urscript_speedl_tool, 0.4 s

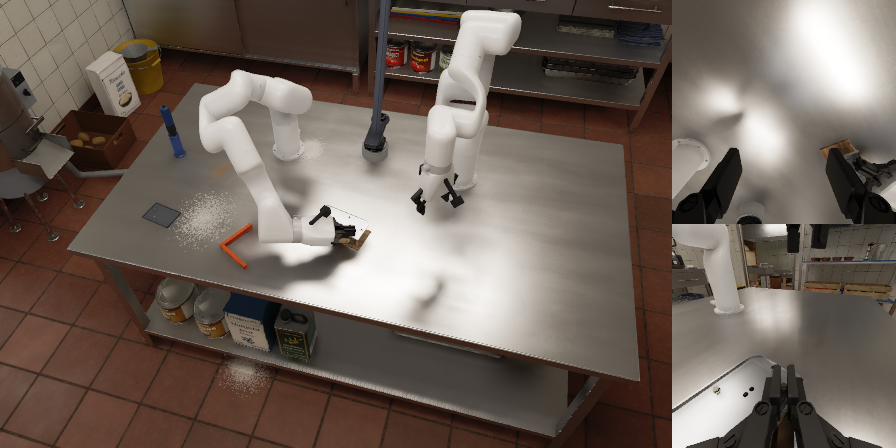R -20 1322 1111, 98 17 12, 12 0 -99, 6. L 237 1185 1096, 0 100 0, -83 0 -55, 84. Camera 2156, -3 76 65, 100 4 0

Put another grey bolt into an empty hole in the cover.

speedl(in_tool([0.000, 0.000, 0.000, 0.00, 0.00, 0.00]), a=5) # right
rq_move(194) # right
speedl(in_tool([0.000, 0.000, 0.000, 0.00, 0.00, 0.00]), a=5) # left
rq_move(13) # left
